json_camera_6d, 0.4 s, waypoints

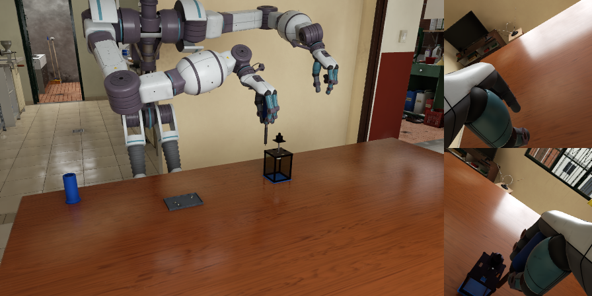R 161 -107 1207, 10 97 22, 47 15 -87, 17, tips 21 37 153, 33 76 154, 9 74 155. L 435 -252 1417, 0 95 33, -55 -27 79, 19, tips 21 -31 153, 23 -85 155, 8 -54 93. Base. Camera 522, 0 -94 -33
{"right": {"position": [0.161, -0.107, 1.207], "rotation": [0.876, -0.193, 0.442, 0.472, 0.152, -0.869], "gripper": 0.017, "thumb": [0.021, 0.037, 0.153], "index": [0.033, 0.076, 0.154], "middle": [0.009, 0.074, 0.155]}, "left": {"position": [0.435, -0.252, 1.417], "rotation": [-0.836, 0.182, -0.518, -0.549, -0.271, 0.791], "gripper": 0.019, "thumb": [0.021, -0.031, 0.153], "index": [0.023, -0.085, 0.155], "middle": [0.008, -0.054, 0.093]}, "base": [0.000, 0.000, 0.000]}

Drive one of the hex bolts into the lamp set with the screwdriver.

{"right": {"position": [0.161, -0.105, 1.207], "rotation": [0.878, -0.194, 0.437, 0.467, 0.153, -0.871], "gripper": 0.003, "thumb": [0.024, 0.059, 0.145], "index": [0.031, 0.060, 0.148], "middle": [0.009, 0.068, 0.152]}, "left": {"position": [0.435, -0.252, 1.417], "rotation": [-0.836, 0.185, -0.517, -0.549, -0.276, 0.789], "gripper": 0.018, "thumb": [0.022, -0.030, 0.153], "index": [0.023, -0.085, 0.155], "middle": [0.008, -0.055, 0.092]}, "base": [0.000, 0.000, 0.000]}
